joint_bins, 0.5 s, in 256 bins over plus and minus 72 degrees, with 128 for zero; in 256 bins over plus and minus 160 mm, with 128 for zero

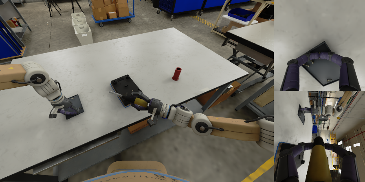R joints 47 34 -92 100 19 8 49, 403 32 158, 38 92 2, -1 -2 100, 23, tips 0 -22 130, 0 18 130. L joints 90 44 -117 85 -61 0 43, 405 373 -1, 0 1 -100, -1 100 1, 0, tips 0 8 128, 0 -7 128. Torso joints 470. Base. Head 0 50. Camera 101 1 574, 64 0 -77, 0 -100 0

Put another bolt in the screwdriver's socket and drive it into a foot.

128 128 128 128 128 128 128 17 128 128 128 128 128 128 128 128 128 128 128 128 128 0 128 128 128 128 129 128 128 128 128 128 128 128
